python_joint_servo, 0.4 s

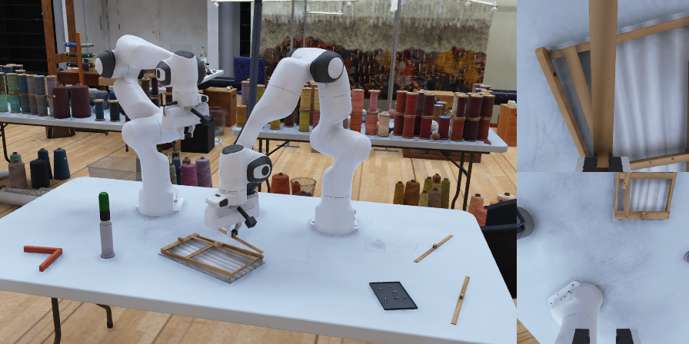R joints 53 -57 -3 159 -3 79 -193, 229 -167 368, 0 0 -100, 91 -42 0, 20. L joints 38 13 1 142 -1 26 -88, 427 56 103, 0 0 -100, 78 -62 0, 7. Camera 1976 465 808, -93 -20 -30, -21 98 2
right.servo_j([0.925, -1.002, -0.059, 2.780, -0.050, 1.372, -3.377])
right.gripper.move(0.020)
left.servo_j([0.669, 0.227, 0.022, 2.475, -0.018, 0.445, -1.539])
left.gripper.move(0.007)

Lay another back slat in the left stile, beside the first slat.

left.servo_j([0.822, 0.340, -0.024, 2.359, 0.025, 0.446, -1.247])
left.gripper.move(0.000)
